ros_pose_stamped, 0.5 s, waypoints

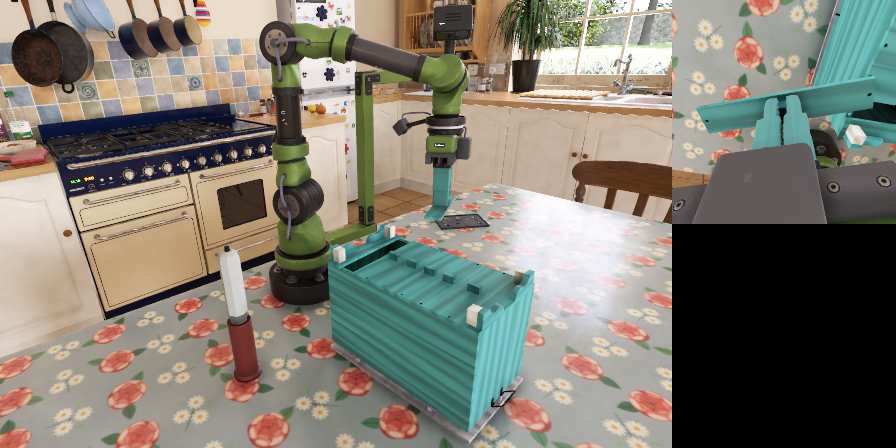R 247 171 240, 4 -5 -100, 49 -87 6, 7. Camera 718 -415 500, -75 53 -39, 59 80 -5
pose: {position: {x: 0.2468, y: 0.1706, z: 0.2396}, orientation: {x: 0.967, y: 0.252, z: 0.013, w: 0.027}}
gripper: {position: 0.0065}

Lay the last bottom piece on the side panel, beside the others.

pose: {position: {x: 0.2569, y: 0.0304, z: 0.2528}, orientation: {x: 0.995, y: 0.099, z: 0.015, w: 0.009}}
gripper: {position: 0.0000}
